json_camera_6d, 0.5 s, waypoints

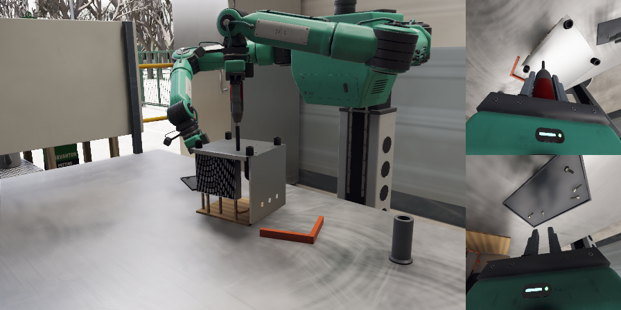R -83 44 1432, 45 88 13, 7 -18 98, 20. L 10 -122 1081, 3 97 23, 4 -24 97, 34. Camera 438, -3 -97 -24
{"right": {"position": [-0.083, 0.044, 1.432], "rotation": [-0.890, 0.434, 0.139, 0.067, -0.177, 0.982], "gripper": 0.020}, "left": {"position": [0.010, -0.122, 1.081], "rotation": [-0.999, 0.019, 0.046, 0.040, -0.235, 0.971], "gripper": 0.034}}

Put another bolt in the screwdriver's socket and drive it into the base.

{"right": {"position": [-0.084, 0.071, 1.439], "rotation": [-0.890, 0.407, 0.205, 0.115, -0.233, 0.966], "gripper": 0.020}, "left": {"position": [0.010, -0.118, 1.082], "rotation": [-0.999, 0.018, 0.046, 0.041, -0.236, 0.971], "gripper": 0.024}}
